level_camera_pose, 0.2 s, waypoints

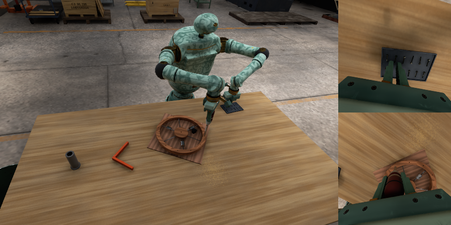R 268 675 733, 10 99 -5, -50 0 -87, 35. L 494 843 1056, 0 100 0, 97 0 25, 9. Base. Camera 1631, 4 66 75, 100 -6 0
R567669433510599495450500413035 L624711514500600500597500525009 B500500500

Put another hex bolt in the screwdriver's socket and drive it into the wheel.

R567670433510599495451500413025 L624711514500600500597500525010 B500501500
